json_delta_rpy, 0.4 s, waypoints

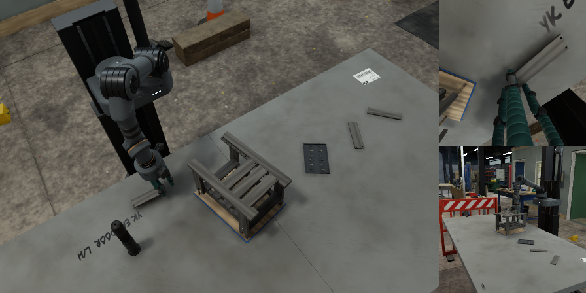R 398 -37 39, 1 11 -99, -12 -99 -11, 45. Base. Camera 1176 -146 1242, -54 26 -80, 53 84 -8

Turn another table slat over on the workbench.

{"arm": {"position": {"x": 1.5, "y": 7.5, "z": 74.9}, "rotation": {"roll": 31.5, "pitch": -3.6, "yaw": -1.0}, "grip": 0.33}, "base": {"forward": 0.0, "left": 0.1, "turn_left": 0.0}}
